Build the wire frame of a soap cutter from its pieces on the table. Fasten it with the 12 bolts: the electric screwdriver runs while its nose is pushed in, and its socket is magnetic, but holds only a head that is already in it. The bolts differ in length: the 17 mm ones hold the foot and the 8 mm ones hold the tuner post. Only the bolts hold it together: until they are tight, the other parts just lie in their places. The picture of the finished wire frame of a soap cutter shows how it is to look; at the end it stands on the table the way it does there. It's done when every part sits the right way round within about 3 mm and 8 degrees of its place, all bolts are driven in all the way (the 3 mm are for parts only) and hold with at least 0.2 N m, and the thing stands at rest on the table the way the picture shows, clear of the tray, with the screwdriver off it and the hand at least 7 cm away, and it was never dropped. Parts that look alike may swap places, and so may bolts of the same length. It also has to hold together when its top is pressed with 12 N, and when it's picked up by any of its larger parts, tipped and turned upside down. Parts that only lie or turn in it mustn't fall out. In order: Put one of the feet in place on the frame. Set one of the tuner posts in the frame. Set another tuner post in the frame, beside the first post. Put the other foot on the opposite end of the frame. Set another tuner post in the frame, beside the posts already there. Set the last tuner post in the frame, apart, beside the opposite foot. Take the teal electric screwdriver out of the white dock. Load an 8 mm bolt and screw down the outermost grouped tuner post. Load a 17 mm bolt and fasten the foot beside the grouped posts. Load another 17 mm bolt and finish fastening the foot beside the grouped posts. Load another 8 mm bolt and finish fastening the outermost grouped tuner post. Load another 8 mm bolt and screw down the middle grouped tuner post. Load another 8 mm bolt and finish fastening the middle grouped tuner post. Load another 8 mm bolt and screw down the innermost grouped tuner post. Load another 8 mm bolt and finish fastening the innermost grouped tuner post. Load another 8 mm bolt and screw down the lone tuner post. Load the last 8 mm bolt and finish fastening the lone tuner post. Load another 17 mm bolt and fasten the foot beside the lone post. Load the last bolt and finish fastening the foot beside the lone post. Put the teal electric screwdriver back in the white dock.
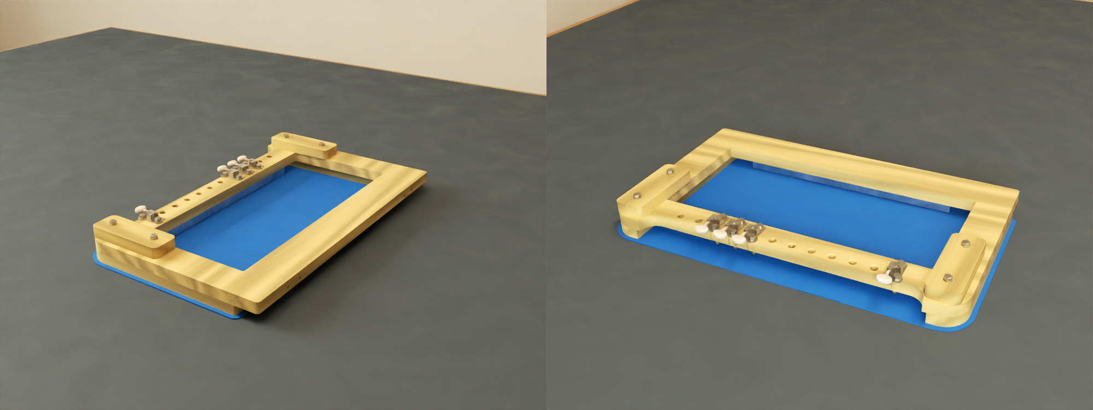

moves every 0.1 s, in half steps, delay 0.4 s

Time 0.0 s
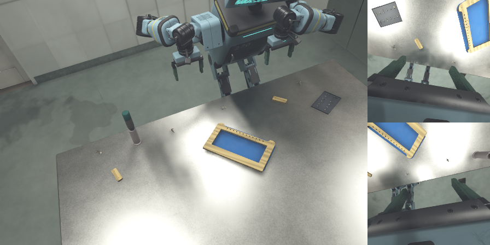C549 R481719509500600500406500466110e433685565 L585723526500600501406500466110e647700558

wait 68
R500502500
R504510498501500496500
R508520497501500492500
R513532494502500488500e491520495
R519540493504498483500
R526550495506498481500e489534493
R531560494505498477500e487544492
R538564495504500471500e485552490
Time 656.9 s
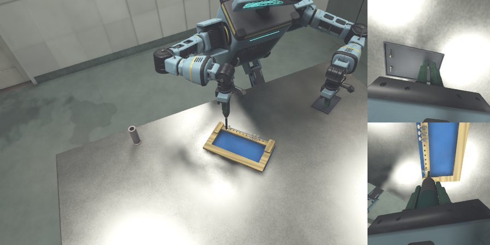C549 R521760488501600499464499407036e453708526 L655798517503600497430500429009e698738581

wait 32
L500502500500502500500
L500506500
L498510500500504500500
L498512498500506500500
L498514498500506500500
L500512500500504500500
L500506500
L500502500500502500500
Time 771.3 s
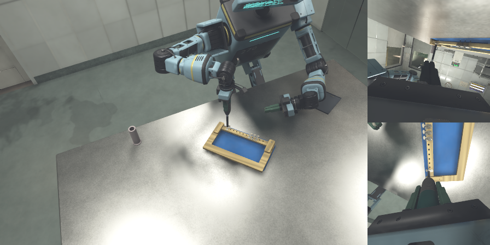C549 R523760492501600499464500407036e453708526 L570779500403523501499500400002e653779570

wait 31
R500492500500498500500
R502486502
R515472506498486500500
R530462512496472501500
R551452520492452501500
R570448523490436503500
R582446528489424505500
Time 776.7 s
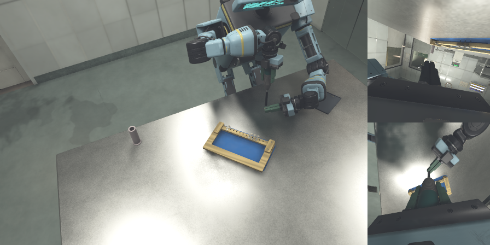C549 R571737508501599483578489438036e494688510 L570779500403523501499500400002e654778569

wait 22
R500500498
R498502496
R493506495
R491508495
R493506495
R498506496 L500498500
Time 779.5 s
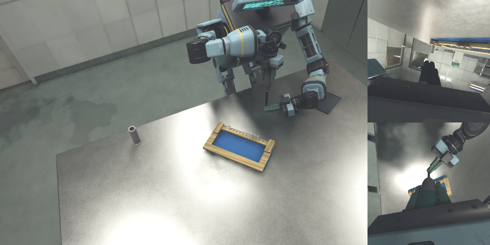C549 R571738508501599483577489438036e494688509 L570779500403523501499500400002e654778569

R500504498
R500504500
hold
R500500498
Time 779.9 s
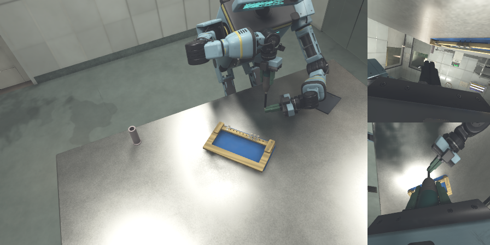C549 R570739507501599483577489438036e493689509 L570779500403523501499500400002e654778569

R499498492506504499500
R500498482512510498500
R501498476518514500500
R501496474520518499500e503506496
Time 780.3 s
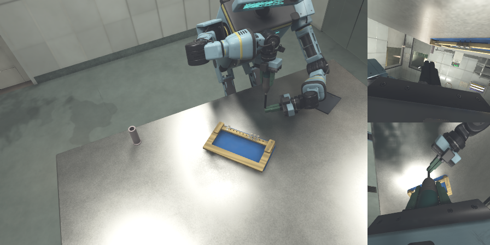C549 R570740507501599483577489438036e493690509 L570779500403523501499500400002e654778569

R499498480516528498500
R498500488510538499500
R499500494504546499500
R500500498502548500500e501488506
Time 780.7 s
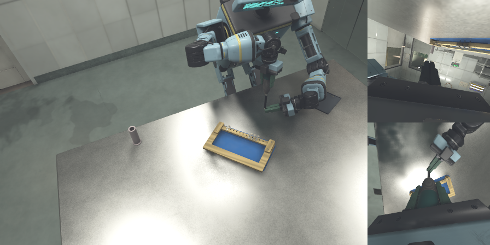C549 R570740503500600494572496431036e493692508 L570779500403524501499500400002e654778569

R500500500500550500500
R500500502498552500500
R500500502498554500500
R500500500500554500500e501488506
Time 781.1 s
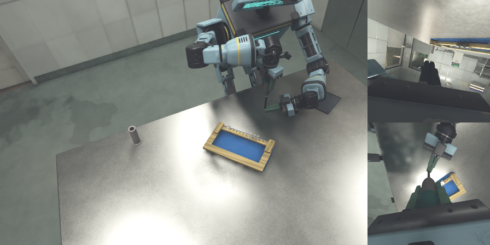C549 R570740500501600500553500415036e493692508 L570779500403523501499500400002e654778569

R500500500500554500500
R500500502500552500500
R500498502500550500500
R500498502500550500500
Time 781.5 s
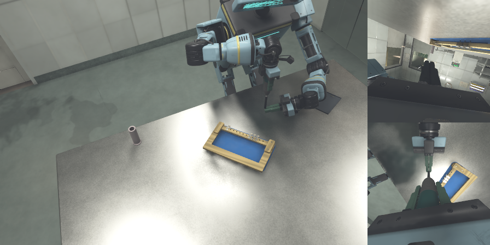C549 R570740500501600500512500401036e493689509 L570779500403524501499500400002e654778569

R500498502500542500500
R500498500500526500500e501506496
R500500500
R500500500500498500500
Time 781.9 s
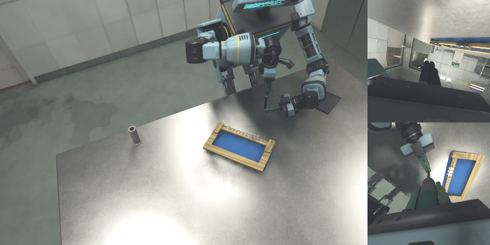C549 R570740501501600499478500402036e492688510 L570779500403523501499500400001e654778569

R500500500500494500500
R500496500
hold
R500496500
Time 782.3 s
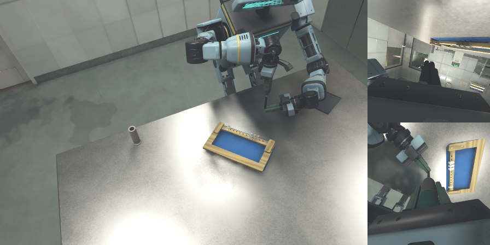C549 R570740501501600499458500409036e492688510 L570779500403523501499500400002e654778569

hold
hold
hold
hold
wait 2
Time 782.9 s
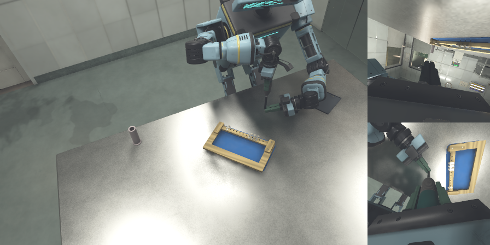C549 R570740501501600499460500408036e492688510 L570779500403523501499500400002e654778569

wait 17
L500502500500500498514
L500502500500500498507
hold
R498494500 L506498501
R498490500 L514496502
R490484499 L531494502498500500500
R476484499 L547492504498502498500
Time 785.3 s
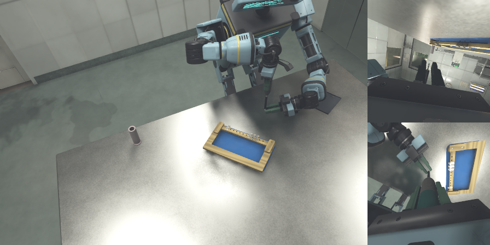C549 R570740501501600499460500408036e492688510 L570779500403524501499500400008e654778569

R453490496 L564494512493504489500
R431502493 L577500520485504480505
R412512491 L586508529480508470500
R400520493e411530530 L589514537477512463500
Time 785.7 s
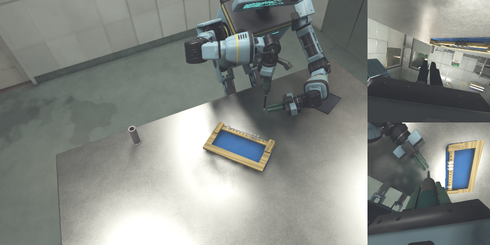C549 R568738500501600499460499408036e492688510 L575778500403524501499499400008e656778570

R396522493 L594516542474514457500
R397522495 L599518546472518455500
R395522495 L603520547474520453500
R392520494 L607522545476524453500
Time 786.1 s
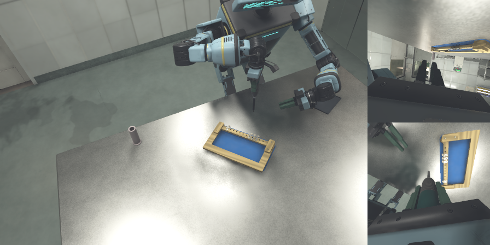C549 R553739499502600499460500408036e479692513 L592779505409540502493489401013e668774574

R404520494 L609522545478526452503
R423524494 L607522547480526452500
R449526496 L607520551482528452494
R469526498 L606516553486530451500e550456542
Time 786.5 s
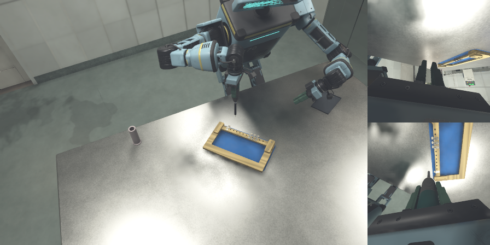C549 R527745497502600499460500408036e455703525 L616784516430572501471473408013e686765583

R488518500e491504511 L603514549488530453500
R496510501 L600512544490530457500
L596516542495528458500
R500502500 L590520539497526462500
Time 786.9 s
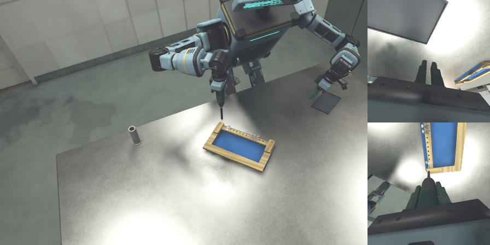C549 R515750497501600499460500408036e447709531 L636788525456590501447475419009e695759589

L569530532498522470500
L545534522497514480500
L524532511498508488500
R500498502 L510524503
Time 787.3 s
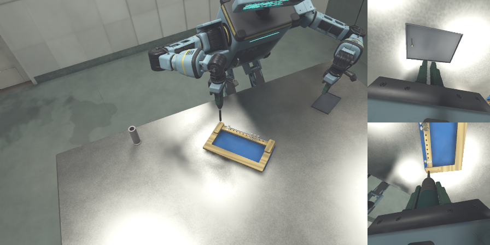C549 R514753496501600499460500408036e446710533 L660791536490599501424493436009e704751601

L502514500
hold
hold
hold
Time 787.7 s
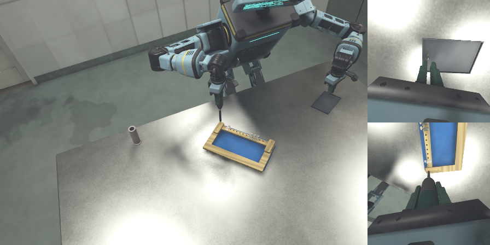C549 R514753496501600499460500408036e446710533 L666797539500600500419500441009e706751605

hold
hold
hold
hold
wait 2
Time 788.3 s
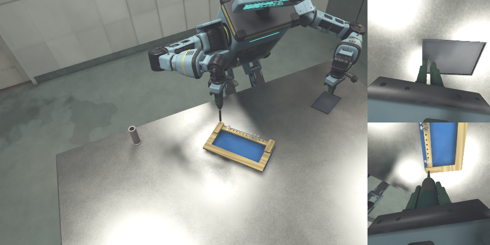C549 R514753497501600499460500408036e446710533 L666798539500600500419500441009e705751605

hold
hold
hold
hold
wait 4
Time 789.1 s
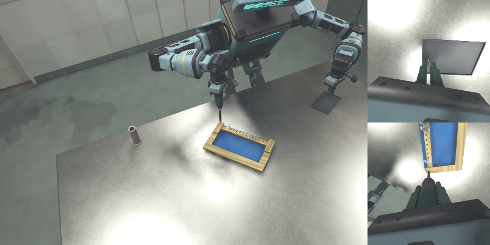C549 R514753497501600499460500408036e446710533 L666798539500600500419500441009e705751605

hold
hold
hold
hold
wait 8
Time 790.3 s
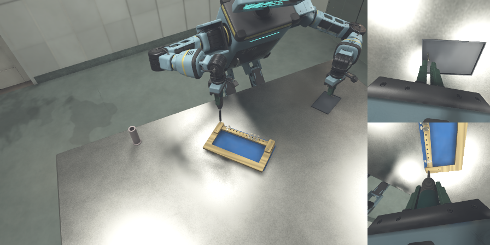C549 R514753497501600499460500408036e446710533 L666798539500600500419500441009e705751605

hold
hold
hold
hold
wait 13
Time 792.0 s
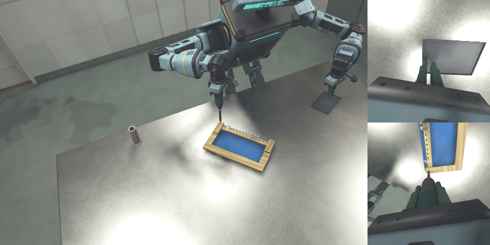C549 R514753497501600499460500408036e446710533 L666798539500600500419500441009e705751605

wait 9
R500500500 L500502500
L500504500
R502502500 L500508500e500496500
R502502502 L500512500
R502504502 L502512500
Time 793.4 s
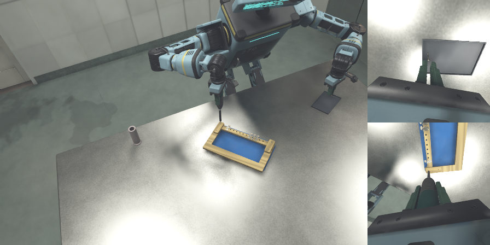C549 R514753497501600499460500408036e446710533 L666798539500600500419500441009e705751605

R500504500 L500512500
R500502500 L500512500
R500502500
L498508498
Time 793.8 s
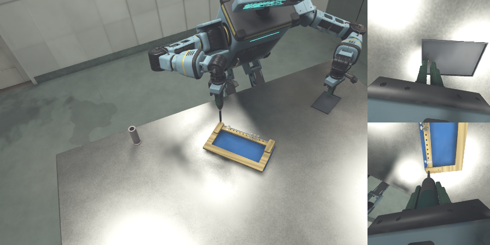C549 R514754497501600499460500408036e446710533 L666800539500600500419500441009e705751605

R502500498
L500508498
R500500500
hold
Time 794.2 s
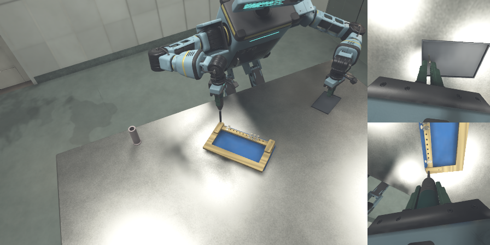C549 R514755497501600499460500408036e446711533 L666801539500600500419500441009e705752605

R500498498
hold
hold
hold
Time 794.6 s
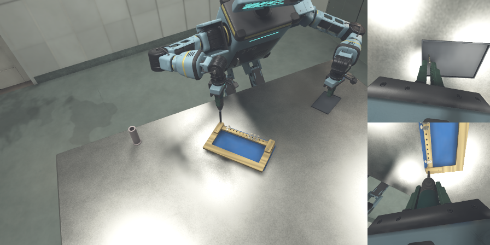C549 R514755497501600499460500408036e446711533 L666801539500600501419500441010e705752605

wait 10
R502502500
R502506500
R502508500
R500512500
R500512500
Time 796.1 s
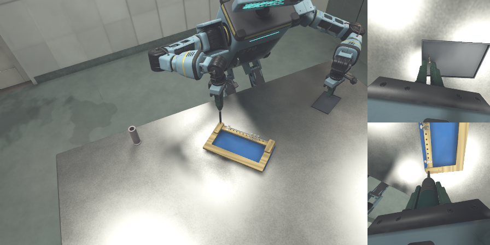C549 R514755497501600499460500408036e446711533 L666801539500600501419501441010e705752605

R500510498
R500512498
hold
hold
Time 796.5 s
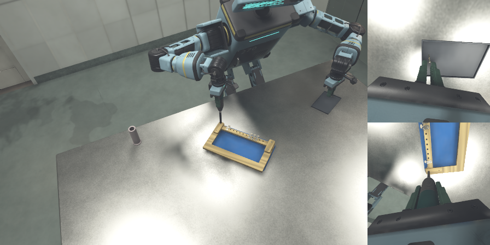C549 R514757497501600499460500408036e446712533 L666801539500600501419501441010e705752605

hold
R502508498
hold
R500508498
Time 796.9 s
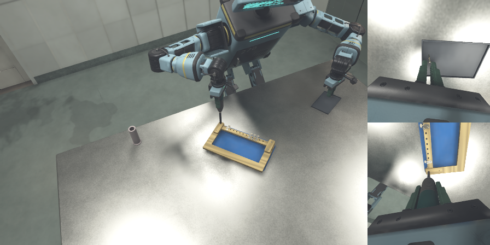C549 R514758497501600499460500408036e446712533 L666801539500600501419500441010e705752605

hold
hold
hold
R500508498
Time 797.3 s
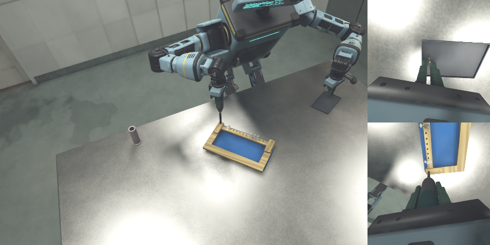C549 R514758497501600499460500408036e446712533 L666801539500600500419500441010e705752605

hold
R500508498
hold
R500508498
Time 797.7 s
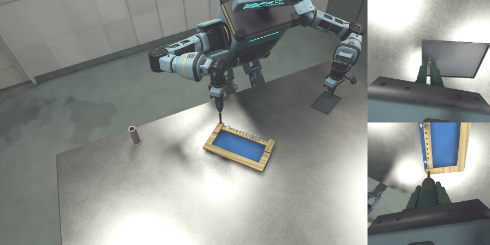C549 R514758497501600499460500408036e446712533 L666801539500600500419500441010e705752605

hold
hold
R502508498
hold
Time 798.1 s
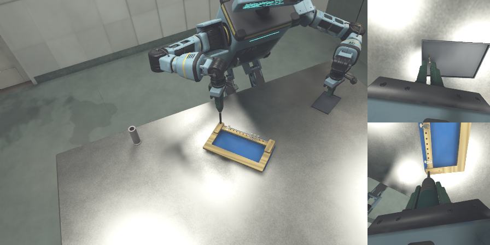C549 R514759497501600499460500408036e446712533 L666801539500600500419500441010e705752605

R500510498
hold
hold
hold
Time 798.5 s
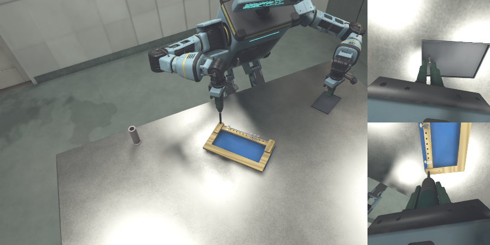C549 R514759497501600499460500408036e446712533 L666801539500600500419500441010e705752605

hold
hold
hold
R502508500
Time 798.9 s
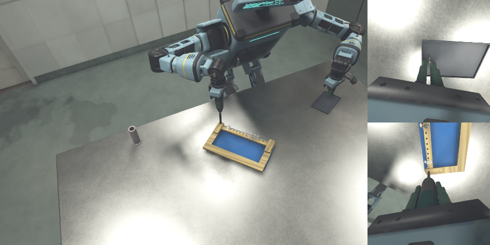C549 R514759497501600499460500408036e446712533 L666801539500600500419500441010e705752605

hold
hold
hold
R500508498
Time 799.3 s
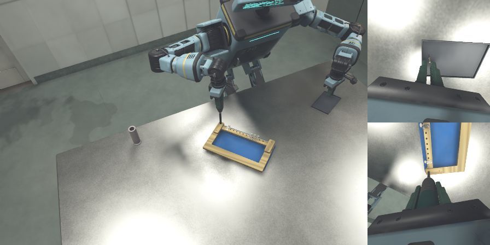C549 R514759497501600499460500408036e446712533 L666801539500600500419500441010e705752605

hold
hold
hold
hold
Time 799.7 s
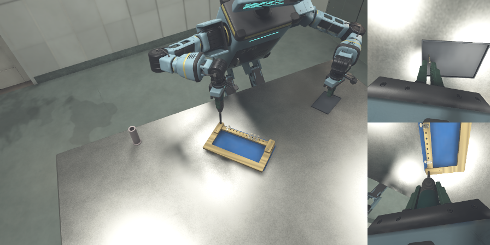C549 R514759497501600499460499408036e446712533 L666801539500600500419500441010e705752605

R500508500
hold
hold
R500508498
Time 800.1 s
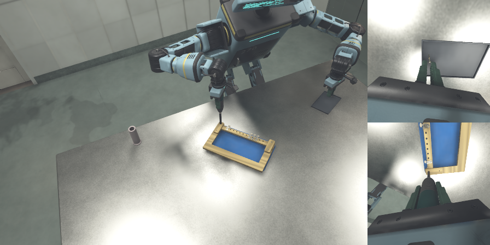C549 R514759497501600499460500408036e446712533 L666801539500600500419500441010e705752605

hold
hold
hold
R500508500
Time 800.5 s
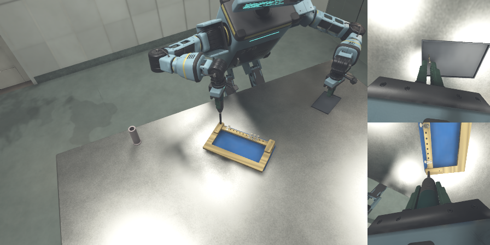C549 R514759497501600499460499408036e446712533 L666801539500600500419500441010e705752605

hold
hold
R500508498
hold
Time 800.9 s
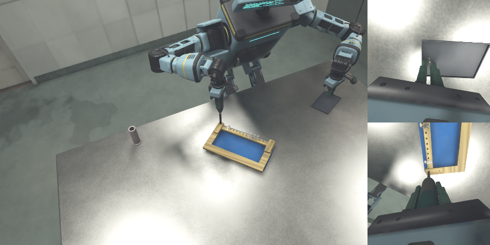C549 R514760497501600499460500408036e446712533 L666801539500600500419500441010e705752605

hold
hold
hold
hold
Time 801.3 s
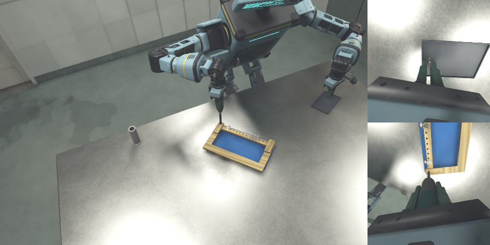C549 R514760497501600499461500408036e446712533 L666801539500600500419500441010e705752605

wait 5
R500506500500498500500
R500502500500496500500
R500496500500494500500
R500492500500494500500
R500490500
R500486500500498502500
hold
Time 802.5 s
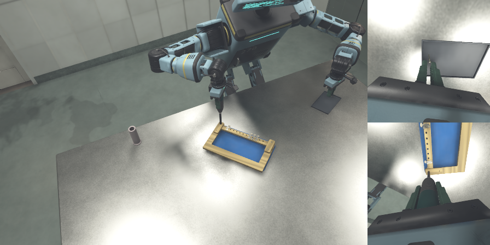C549 R514759497501600499462499407036e446712533 L666801539500600501419500441010e705752605

R502496498
hold
hold
hold
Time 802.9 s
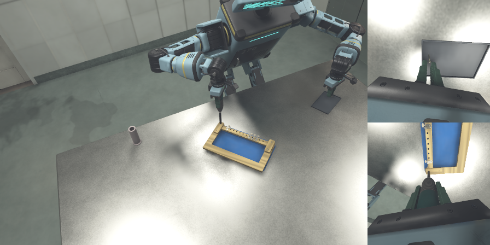C549 R514758497501600499464499407036e446712533 L666801539500600501419501441010e705752605

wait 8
L500502500500502502500
L500496500500508502516
L502488498498526500500
L503478496498546500500
L505474495500568500500
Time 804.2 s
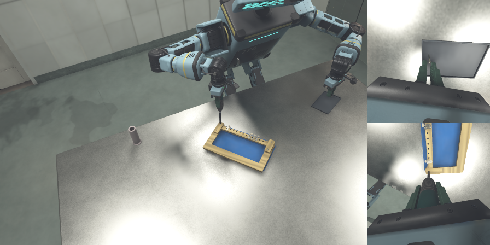C549 R514757497501600499465499407036e446712533 L666801539500600501419501441010e705752605

L505474495500584500500
L507476495500592500500
L507476495500594500500e505476495
L507480495500590500500
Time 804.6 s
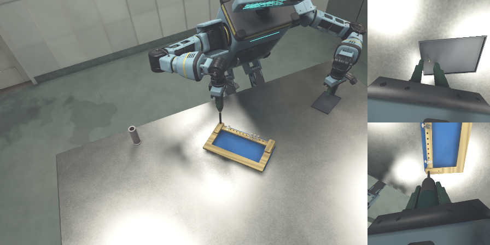C549 R514757497501600499464499407036e446712533 L667799538500600500410500457026e706750604

L507488493500582500500
L505504495500562500500
L504514498500540500500
L502520502500520500500
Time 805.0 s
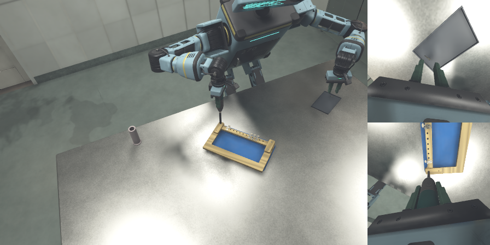C549 R514757497501600499464499407036e446712533 L668793537500600500404500529026e707745603

L500518502
hold
hold
hold
